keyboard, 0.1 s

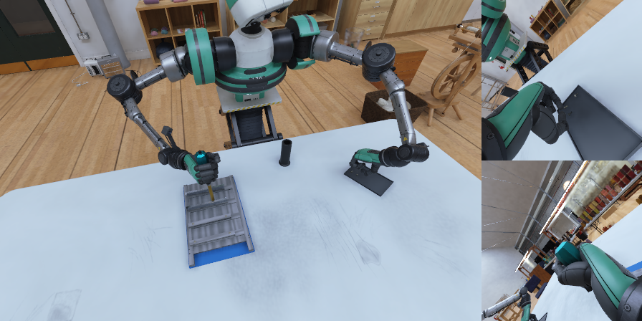R -71 472 464, 100 -9 4, 3 -18 -98, 0, tips 36 64 102, 20 36 72, 5 35 72, -9 30 69, -21 28 68. L 417 664 580, -13 99 1, 44 7 -90, 0, tips 17 -37 106, 18 -57 108, 6 -44 74, -10 -40 66, -21 -39 59. Base. Camera 694, -4 71 70, 100 5 0

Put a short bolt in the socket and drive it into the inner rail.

R> f1
